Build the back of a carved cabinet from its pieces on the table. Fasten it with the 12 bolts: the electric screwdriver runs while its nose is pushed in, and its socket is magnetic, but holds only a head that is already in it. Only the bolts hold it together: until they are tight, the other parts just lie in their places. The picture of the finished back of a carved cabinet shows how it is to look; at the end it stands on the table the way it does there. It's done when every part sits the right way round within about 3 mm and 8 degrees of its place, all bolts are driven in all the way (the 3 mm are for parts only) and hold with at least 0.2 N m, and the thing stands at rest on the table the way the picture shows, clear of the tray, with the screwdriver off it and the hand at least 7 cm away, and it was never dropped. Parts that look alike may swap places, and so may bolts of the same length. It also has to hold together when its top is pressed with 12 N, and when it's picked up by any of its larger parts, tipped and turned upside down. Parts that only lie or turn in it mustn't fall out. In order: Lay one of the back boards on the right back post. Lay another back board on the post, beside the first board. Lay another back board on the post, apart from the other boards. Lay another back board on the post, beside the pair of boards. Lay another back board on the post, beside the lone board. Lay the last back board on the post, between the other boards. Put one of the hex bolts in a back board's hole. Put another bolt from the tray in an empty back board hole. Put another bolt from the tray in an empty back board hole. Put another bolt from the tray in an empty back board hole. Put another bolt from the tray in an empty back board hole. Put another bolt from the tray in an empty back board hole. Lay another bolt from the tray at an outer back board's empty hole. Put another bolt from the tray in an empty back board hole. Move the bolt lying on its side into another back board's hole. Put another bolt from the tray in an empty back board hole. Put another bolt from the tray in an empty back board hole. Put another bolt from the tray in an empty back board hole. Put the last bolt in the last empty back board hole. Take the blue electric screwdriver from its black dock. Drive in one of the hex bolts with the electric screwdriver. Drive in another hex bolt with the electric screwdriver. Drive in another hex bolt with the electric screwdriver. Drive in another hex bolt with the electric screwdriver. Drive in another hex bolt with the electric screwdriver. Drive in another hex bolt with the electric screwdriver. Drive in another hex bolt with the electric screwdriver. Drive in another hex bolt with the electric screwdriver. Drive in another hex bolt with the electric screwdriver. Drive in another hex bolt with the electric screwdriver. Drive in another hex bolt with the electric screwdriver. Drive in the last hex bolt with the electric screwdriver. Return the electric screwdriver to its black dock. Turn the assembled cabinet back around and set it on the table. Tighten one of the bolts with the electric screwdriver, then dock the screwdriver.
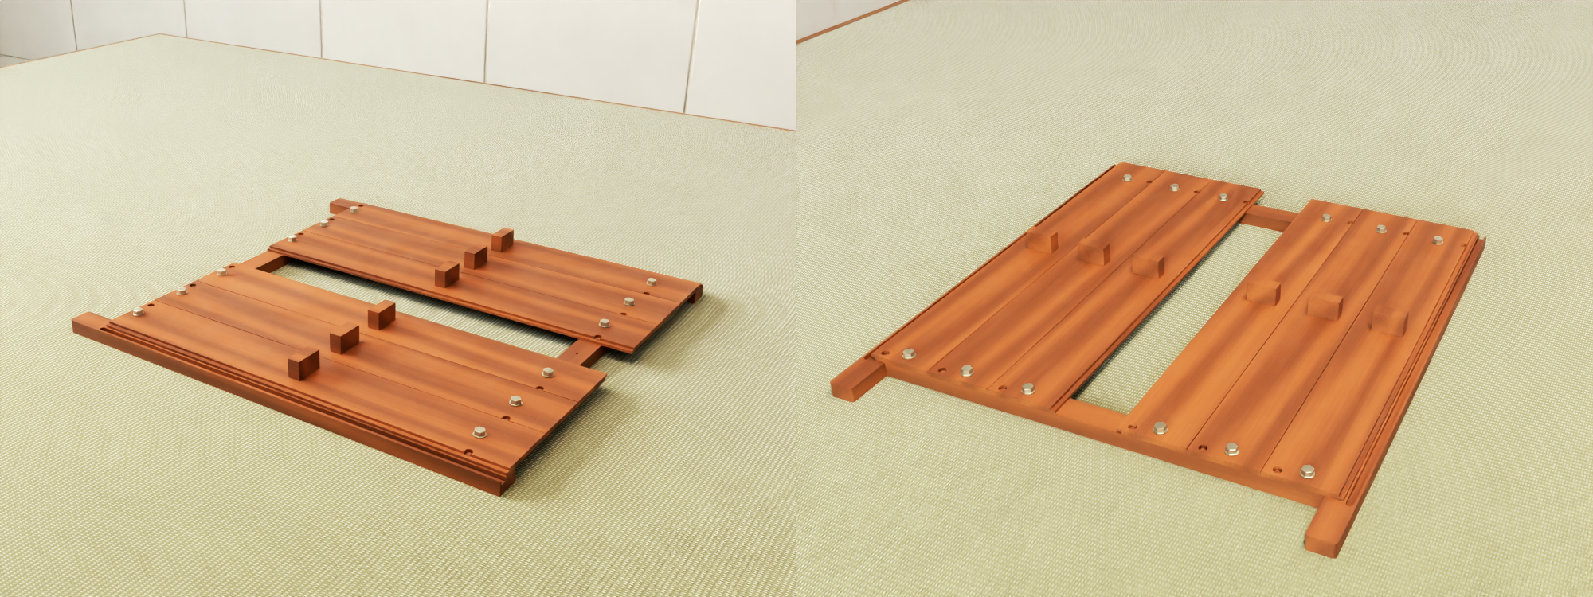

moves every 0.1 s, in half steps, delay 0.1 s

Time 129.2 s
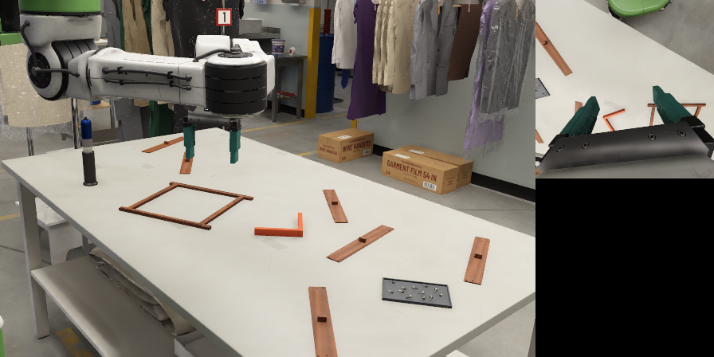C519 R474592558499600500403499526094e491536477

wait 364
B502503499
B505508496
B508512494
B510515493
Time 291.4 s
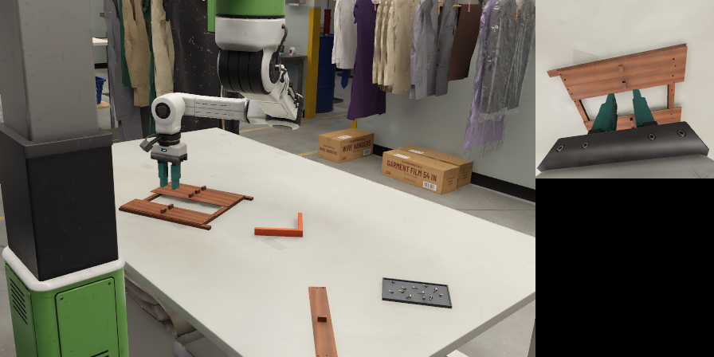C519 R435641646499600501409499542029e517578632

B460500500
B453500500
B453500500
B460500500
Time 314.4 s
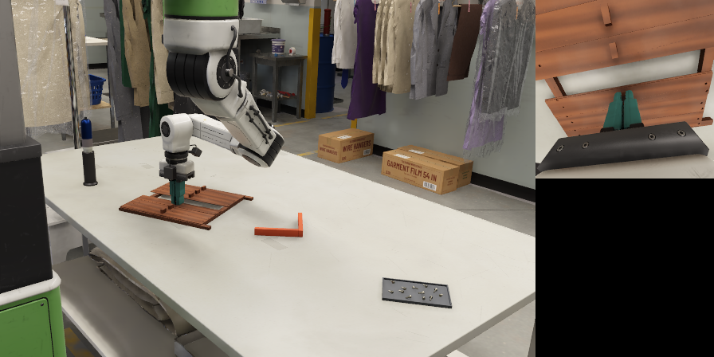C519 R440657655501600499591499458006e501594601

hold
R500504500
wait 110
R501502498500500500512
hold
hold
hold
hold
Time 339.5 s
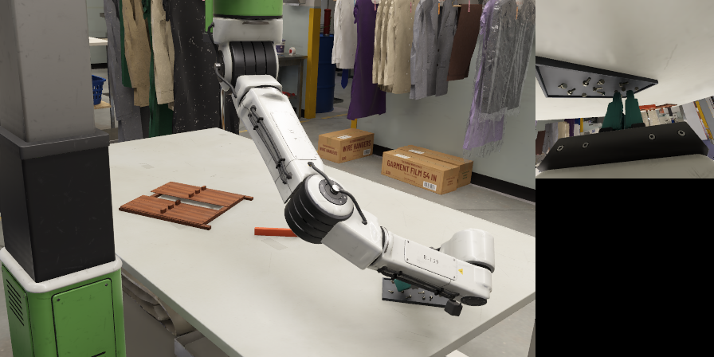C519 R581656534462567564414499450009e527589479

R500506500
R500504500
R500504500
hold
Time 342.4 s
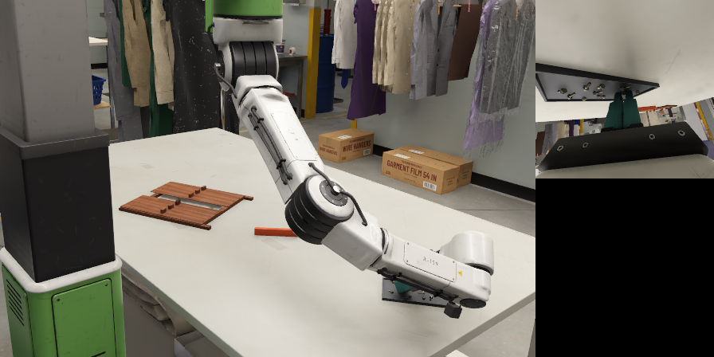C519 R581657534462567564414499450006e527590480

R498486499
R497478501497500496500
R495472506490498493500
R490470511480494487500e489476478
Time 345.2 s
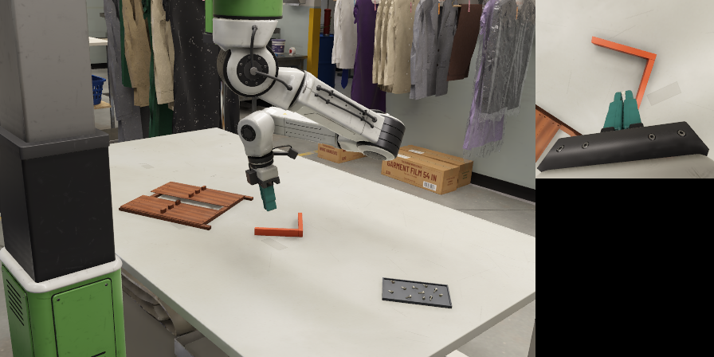C519 R505645622519598508546499411006e569582583

R432504579505460496500
R430506579504462497500
R428510578504462497500
R431514577503462499500
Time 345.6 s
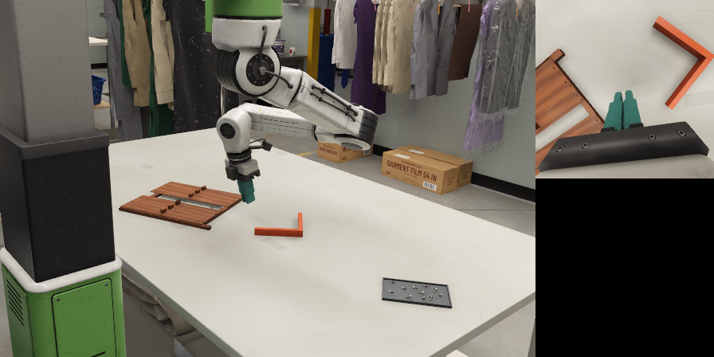C519 R490646639518597516569499428006e557581602

R435516572503462499500
R445520562503468499500
R459522549502476501500
R473518531502484501500
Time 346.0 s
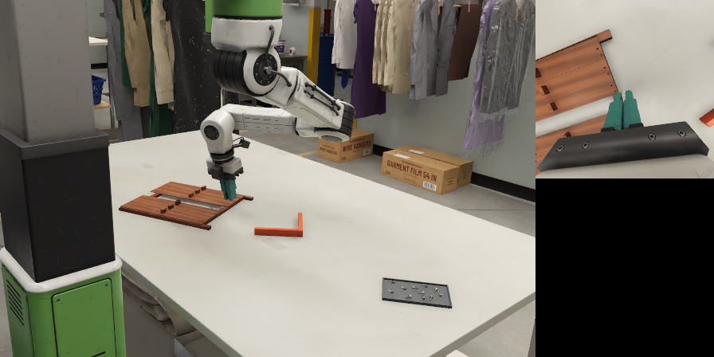C519 R478651652515597521584499446006e547580613

R485512515502490501500
R495504506
hold
hold
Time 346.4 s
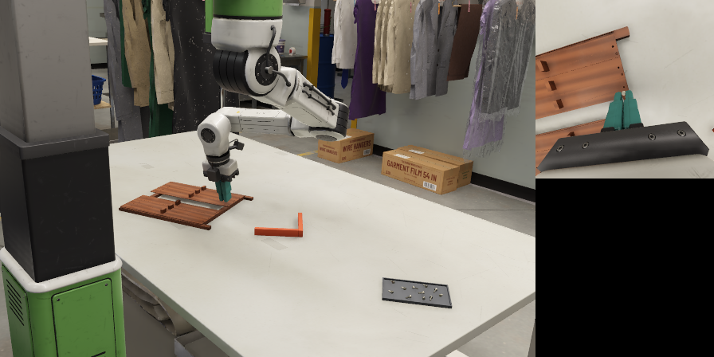C519 R476652655513597522587500450006e545580615

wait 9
R500502500
R499504502
R501506503
R503508506
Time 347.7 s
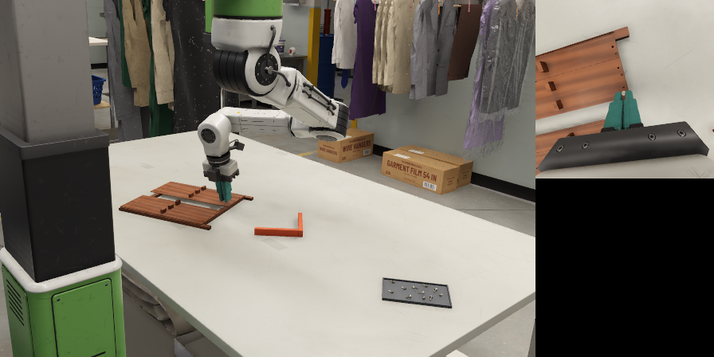C519 R476653655513597522587500450006e545581614

R504510509
R503508508
R503506504
R502504501
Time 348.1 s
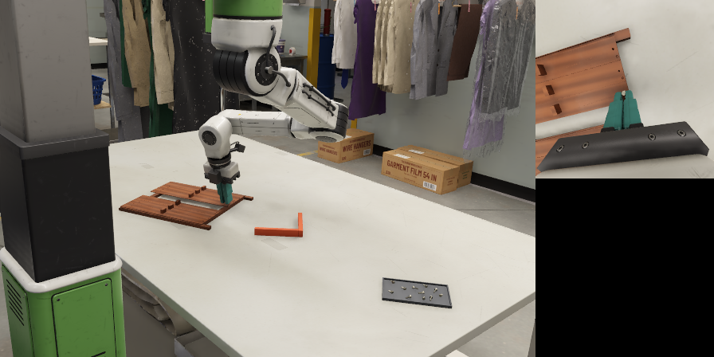C519 R477655656513597522587500450006e545581614

R500504500
hold
hold
R500502500
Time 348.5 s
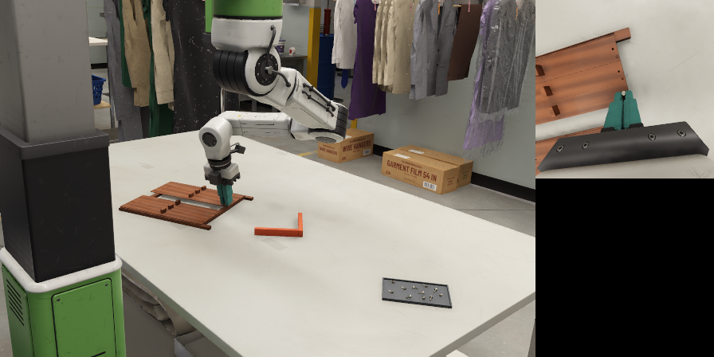C519 R477656656513597522587500450006e545582614

hold
hold
R500500500
R500502500
hold
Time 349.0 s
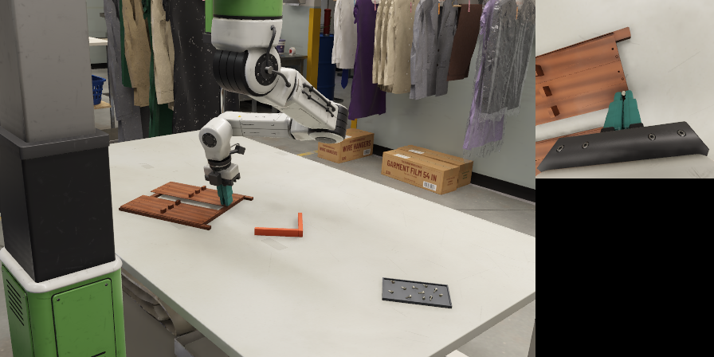C519 R477656656513597522587500450006e545582614

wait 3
R500502500
hold
R501502498
hold
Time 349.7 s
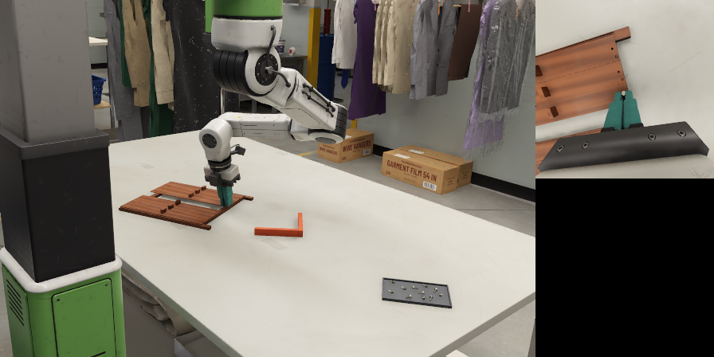C519 R477657656513597522587499450006e545582614

hold
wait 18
R500502500498500499515
R500502500498500499504
hold
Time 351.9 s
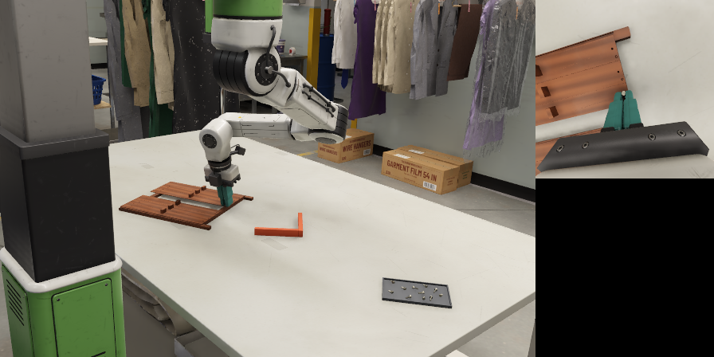C519 R477657656514597522587499450006e545582614

hold
hold
hold
R497498501
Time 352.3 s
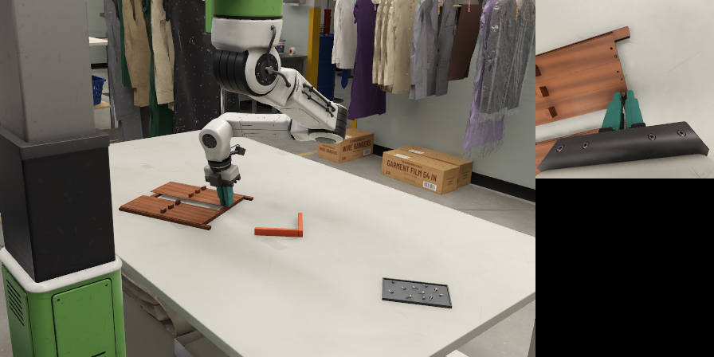C519 R477657656514597522587499450009e545582614

R497492501
R501484498502502501500
R507474495500504500500e511484501
R517466484497510501500
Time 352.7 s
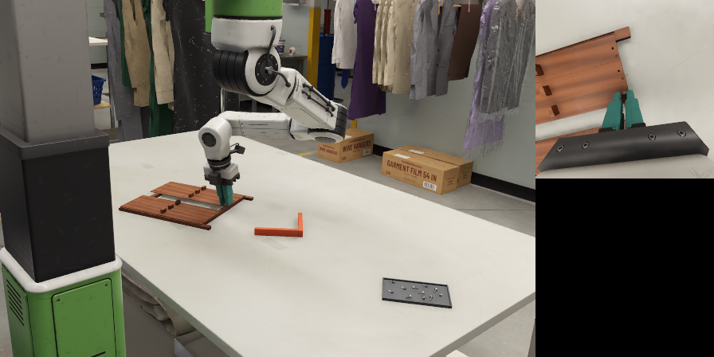C519 R477654656514597522586499449010e545580614

R530466468496520503500
R545472451495530504500
R559478434495540504500
R570484421493546505500
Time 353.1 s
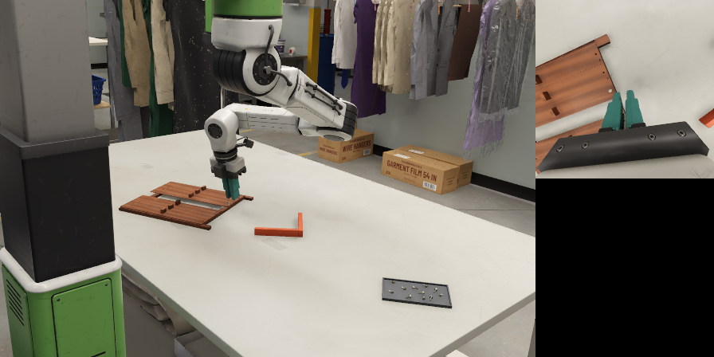C519 R483648650515597518578500438010e551580610

R574488419492548507500
R577492421494550508500
R578496419494550508500
R575498420495550509500
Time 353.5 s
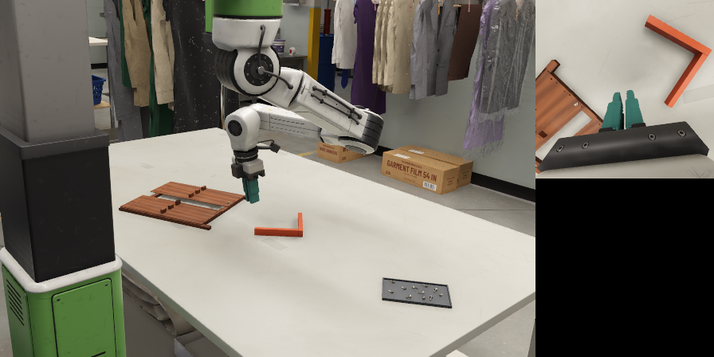C519 R501645630514599507548500412010e568583584

R573496421496550507500
R572496422496548507500
R571496424498548508500
R573498425500548509500
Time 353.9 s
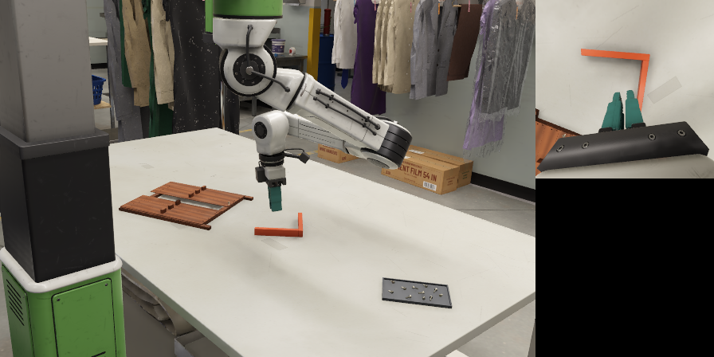C519 R517645613509600501512500401010e575582555

R577500425500548509500
R578502423500548509500
R575500420500548509500
R574498419502548510500
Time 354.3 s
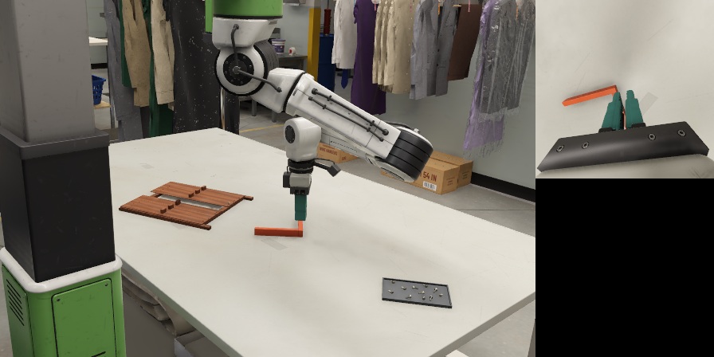C519 R531645599503600500481500402010e575579531

R572500422503548508500
R572502422503548508500
R572502422504548509500
R573500421505548507500
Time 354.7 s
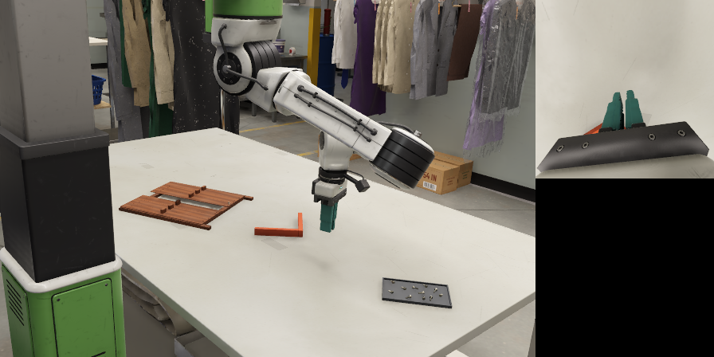C519 R549645580495600502443499418010e562571495

R573500421506548505500
R572502422506546505500
R568506425506546505500
R565508432507544504500
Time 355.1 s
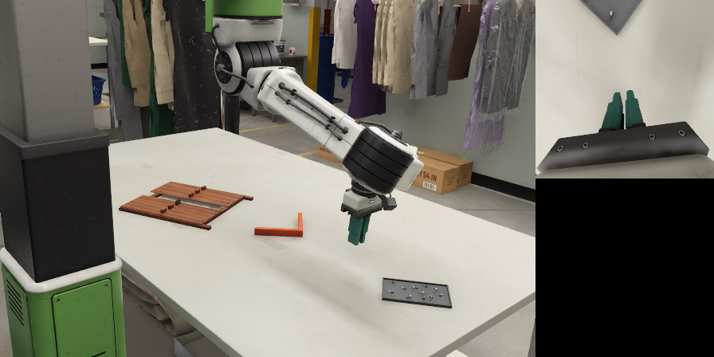C519 R564645563492599509418499443010e547567479

R559512438508538502500
R547512448505530503500
R532510465504520502500
R518506482502512501500
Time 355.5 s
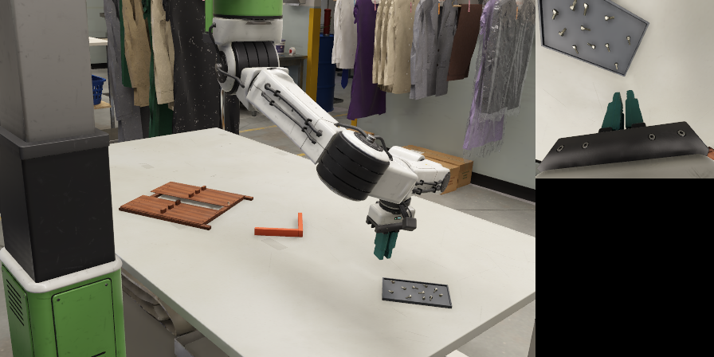C519 R575647552493599516406499465010e539568474

hold
R501500498
hold
R500500500
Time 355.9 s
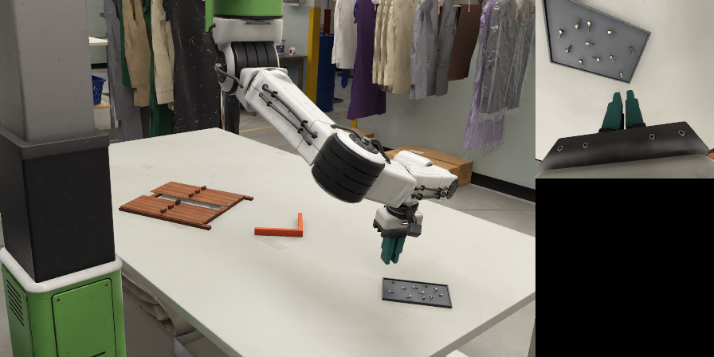C519 R577648550493598517405499470010e537568473

hold
hold
hold
hold
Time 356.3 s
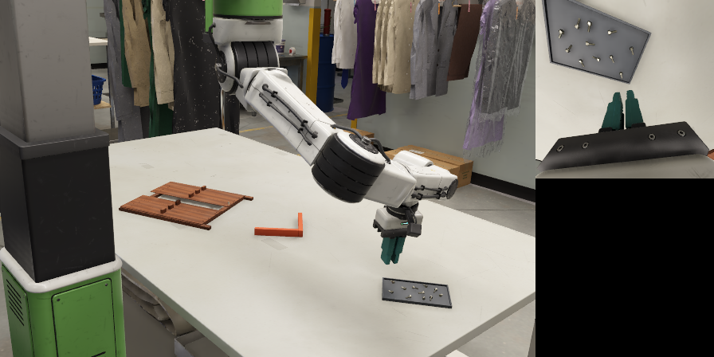C519 R577648550493598517405499470010e538568473

hold
hold
hold
R500502500504500500500
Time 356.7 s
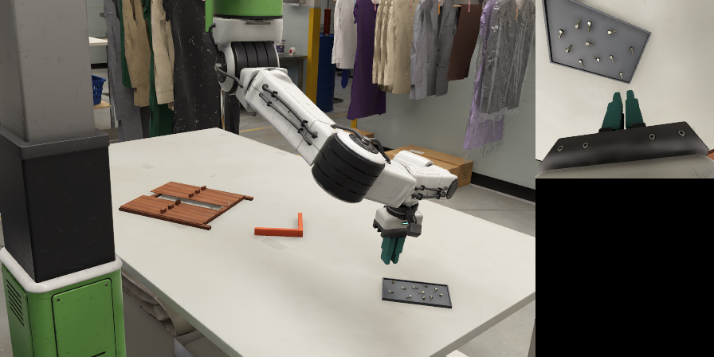C519 R577648550493598517405499470010e538568473

R501506498512500502500
R501508494521502507500
R502510492531502509500
R500514491539500511500
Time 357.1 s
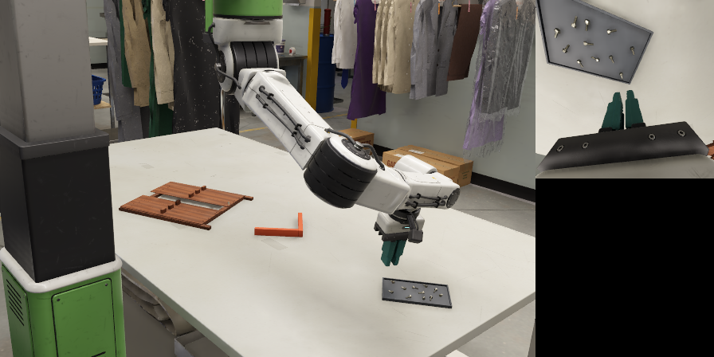C519 R577650549490595528405499470010e530573471

R501516489545502514500e436562505
R504516488546502515500
R506514489545502512500
R505512491537502510500
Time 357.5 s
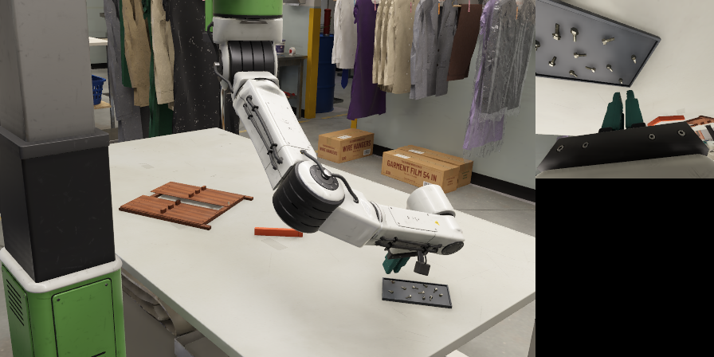C519 R578653547482582554404499471010e521583472

R502510492528500508500
R502508496516500504500
R501506498508500502500
R500506500
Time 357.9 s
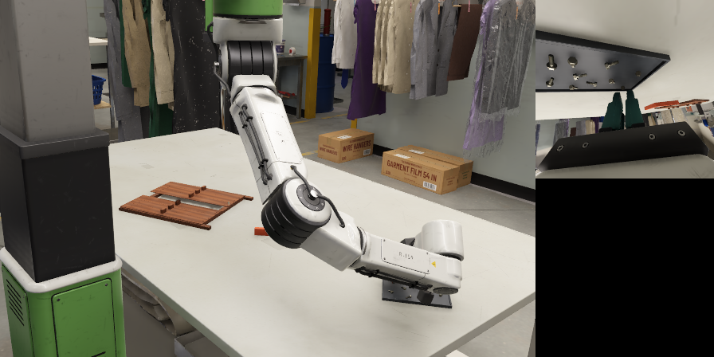C519 R579655545479567571404500471010e517591476

R500506500
R500506500
R500504500
R500504500
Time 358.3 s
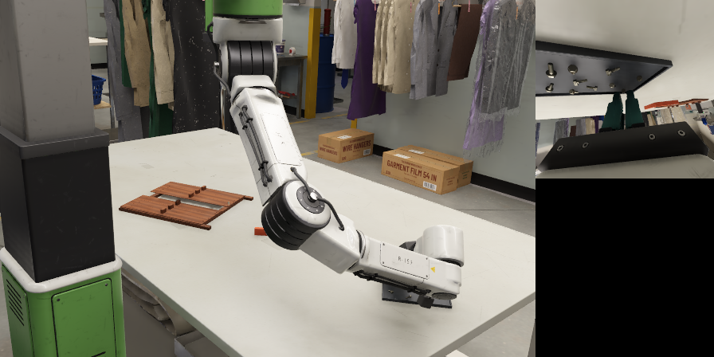C519 R579656545478566572404500471010e517592477

R500504500
hold
hold
hold
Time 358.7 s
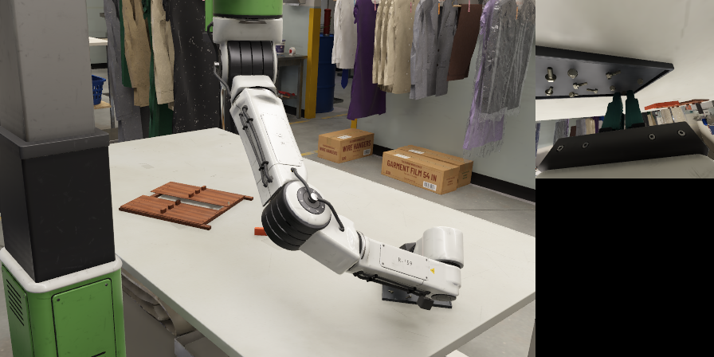C519 R579657545478566571404500471010e517592477

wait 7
R500500500500500500490
hold
hold
hold
hold
hold
hold
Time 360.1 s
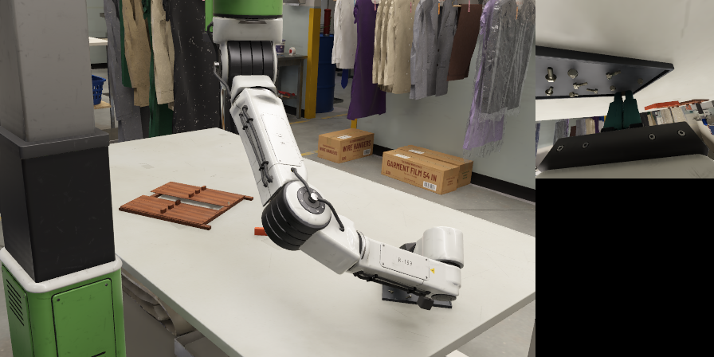C519 R579657545478566571404500471006e517592477

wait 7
R500496500
R500490500
R497482501496500498500
R496474503492500498500
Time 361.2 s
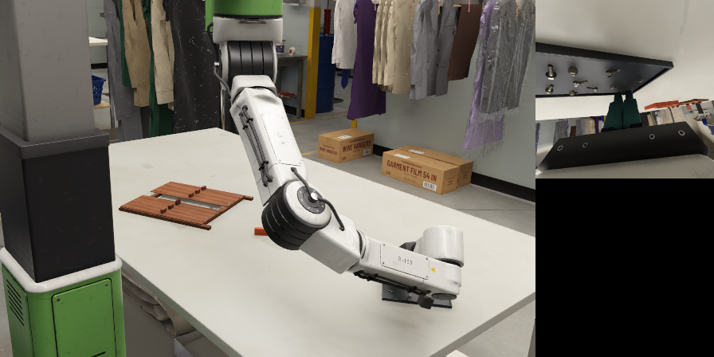C519 R579656545478567571404500471006e517591477

R492470507480496494500
R483470511470492489500e514454473
R470472523458484485500
R457476534451478481500
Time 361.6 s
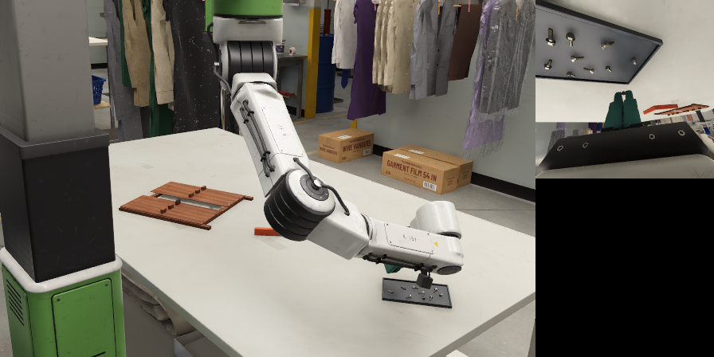C519 R577650547480577561405500468006e519584472

R443480545453472478500e570432496
R432484553457466478500
R427486559464462479500e593466535
R422488563470460480500
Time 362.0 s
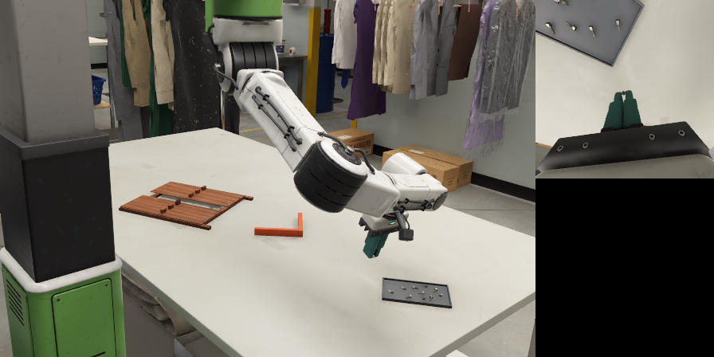C519 R563646558486596523416500446006e538569473

R421490565476458481500
R423492566480458483500
R421494565483458485500
R418496566488458485500e578546619
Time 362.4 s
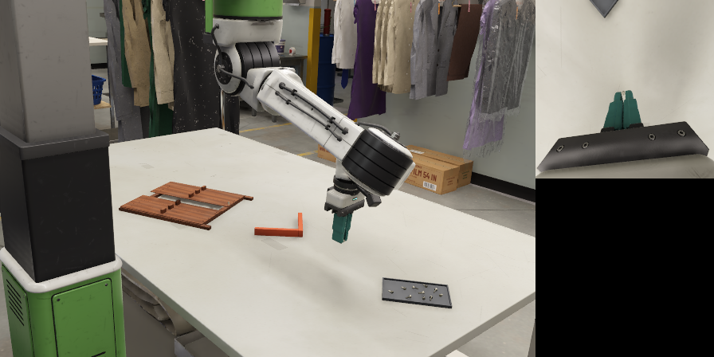C519 R546644571496600503436500423006e559571492

R420496567491456486500
R423496566491458486500
R422498568493458487500
R419498569496456487500
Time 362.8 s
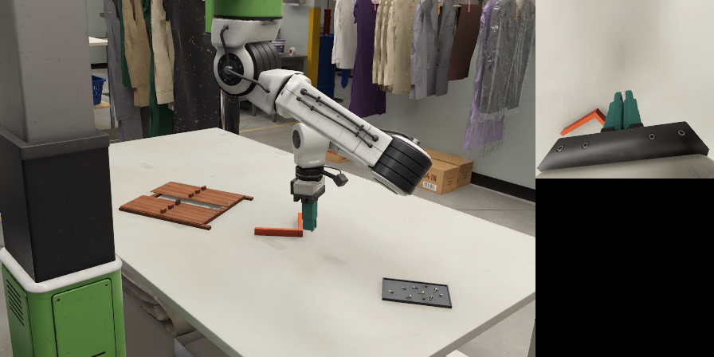C519 R531643584506600497460499408006e569580514

R419500569498456487500
R419502569498456490500
R419504569500456491500
R417506569502456492500
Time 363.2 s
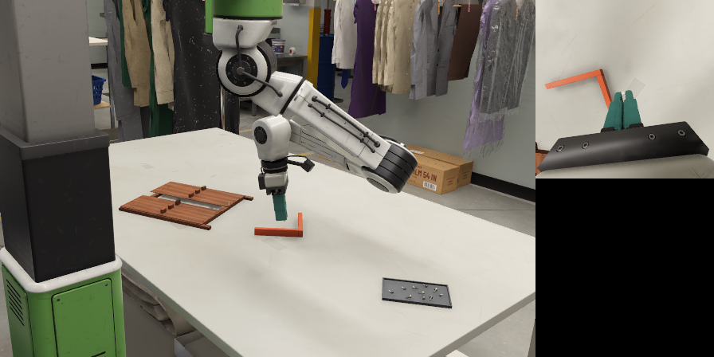C519 R514643598516599498492499400006e571591550

R418506568501456494500e457508644
R418506566501456494500e462472656
R419508569503456495500e457444665
R416508571502454496500e445432663
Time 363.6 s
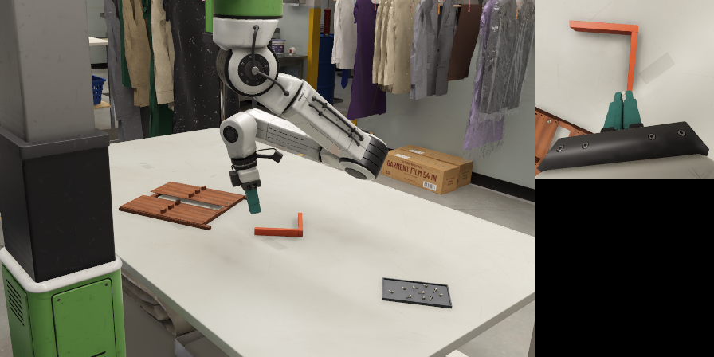C519 R497645613522598504525499403006e562592582

R415510573503454499500e434442635
R416514571503456499500
R424518564503460499500
R436520554503464499500
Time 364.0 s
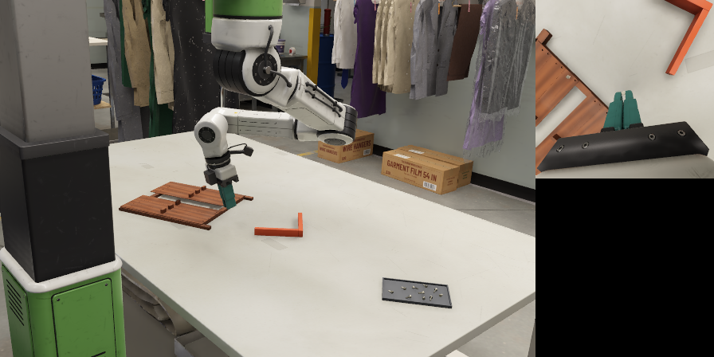C519 R479647629522597513556499417006e548582612

R455518540502472501500
R471516525500484500500
R485510512500492500500
hold
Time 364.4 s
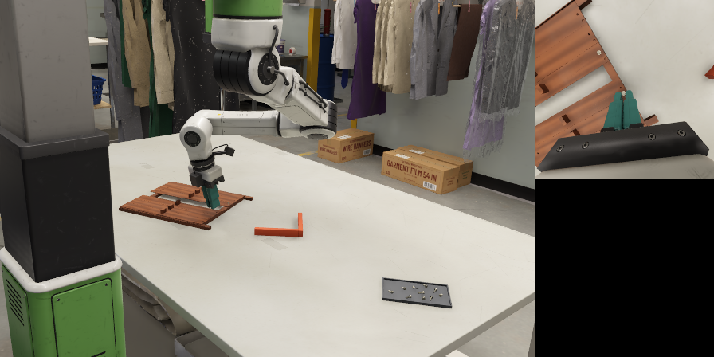C519 R468652638519597518571499430006e538581619

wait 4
R500500500
hold
R500500500
hold
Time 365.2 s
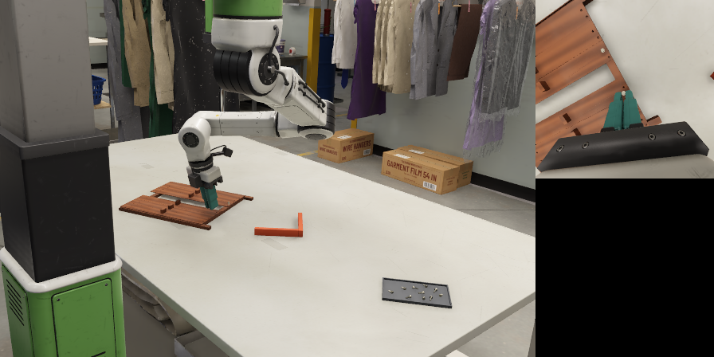C519 R467652638519597518572499431006e538581620

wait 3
R500502500
R502504501
R503506504
R503506506
R505508507
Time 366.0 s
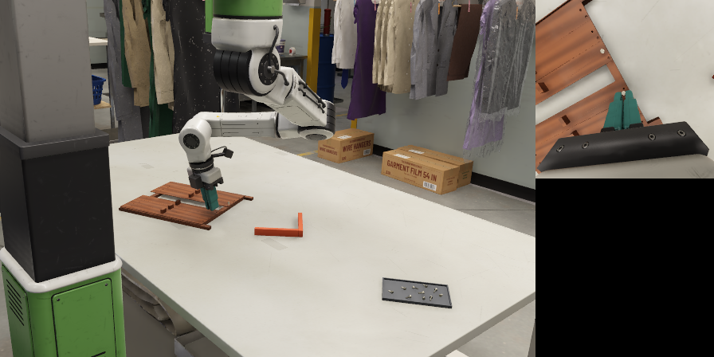C519 R468653639519597518572499431006e538581619

R506508505
R503506504
R501504503
hold
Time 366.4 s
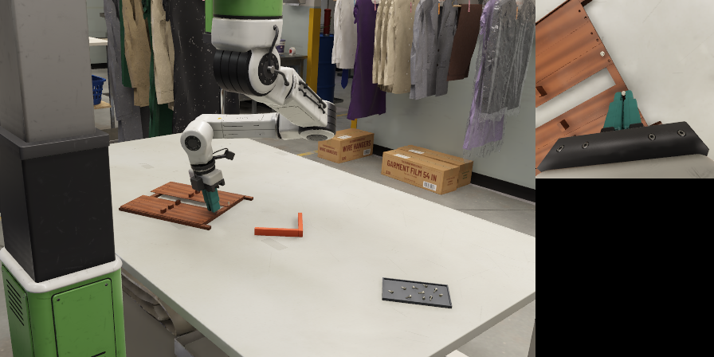C519 R469655640519597518572499431006e538582619

R500502500
R501502498
R501502498
R498502499
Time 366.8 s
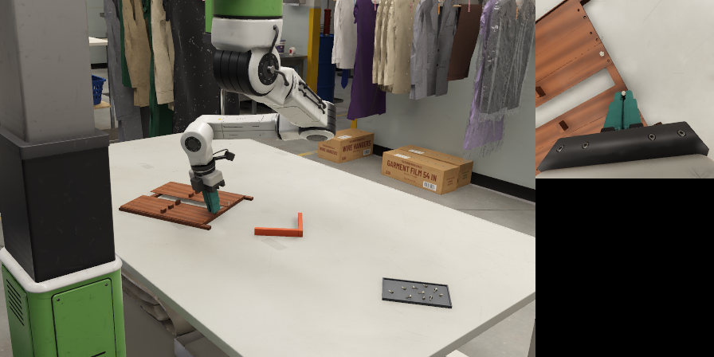C519 R469656640519597518572499431006e538582619

R498502499
R498502499
hold
R500502500
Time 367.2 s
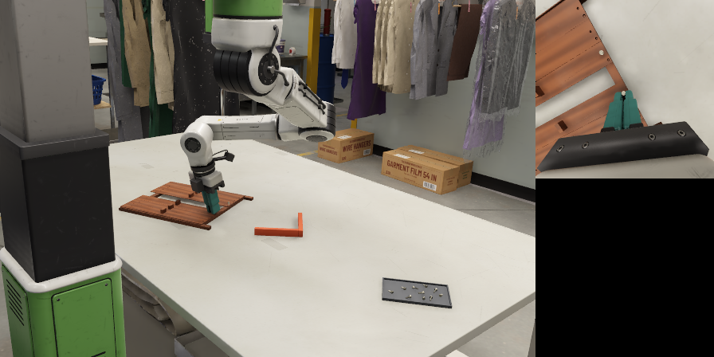C519 R468656639519597518572499431006e538582619

hold
R500502500
R500504500
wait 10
R503502499
hold
hold
R502500501
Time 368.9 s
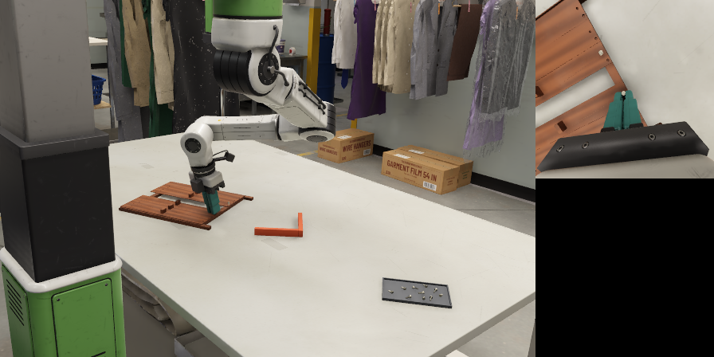C519 R469656639519597518572499431006e538582618

hold
R502500501
R500502500
hold
hold
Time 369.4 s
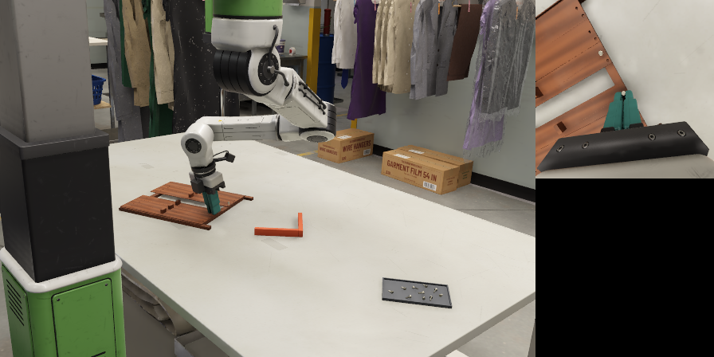C519 R469657640519597518572499431006e538582618

hold
hold
hold
hold
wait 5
